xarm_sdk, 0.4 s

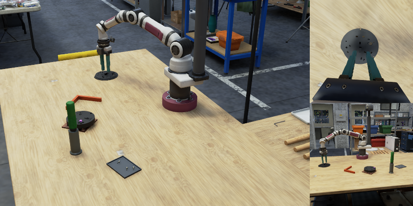R 225 -493 804, 0 2 -100, -52 86 2, 30. Camera 764 1471 1605, -35 -82 -45, -92 40 -1
arm.set_servo_cartesian([224.7, -493.5, 804.1, 179.0, 0.3, -148.8])
arm.set_gripper_position(321)

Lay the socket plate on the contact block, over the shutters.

arm.set_servo_cartesian([224.8, -498.0, 790.1, 179.7, 0.0, -148.8])
